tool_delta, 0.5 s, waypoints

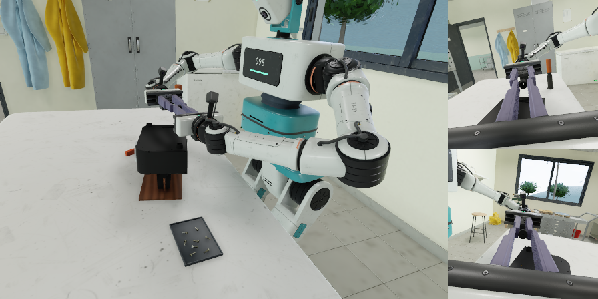R -136 234 825, 48 0 -88, -88 1 -48, 33. L -123 235 803, -48 0 88, 88 0 48, 17. Base. Camera 1257, 3 41 91, 100 -6 0

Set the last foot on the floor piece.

R500499487500498501497 L500498492500496501483 B500500500
